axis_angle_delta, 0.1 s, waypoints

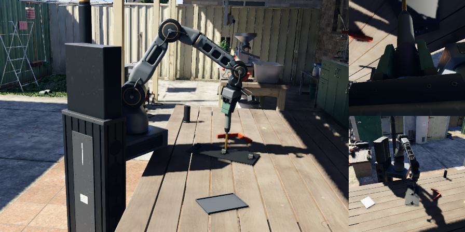R 341 -314 207, -1 21 -98, -100 -4 0, 35. Base. Camera -1045 -1083 571, 77 59 -25, 62 -79 3

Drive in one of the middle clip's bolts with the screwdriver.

position: -0.1 0.0 0.1; rotation: 0.41 0.35 -0.84 0.7; gripper: 0.0
base: 0.0 0.0 0.0
